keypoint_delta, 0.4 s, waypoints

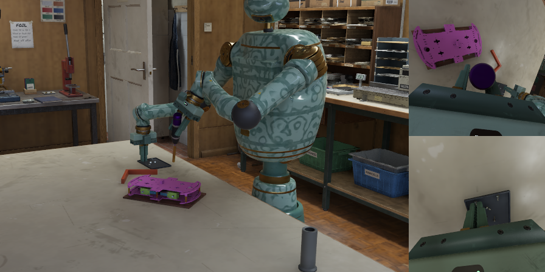R -269 610 2165, 0 100 1, 85 0 53, 3. L -105 394 1789, -51 86 0, -61 -37 70, 31. Base. Camera 626, 0 23 97, 100 -1 0

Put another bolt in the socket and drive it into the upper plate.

R500501502503499500495499496 L500499500506504493494497507
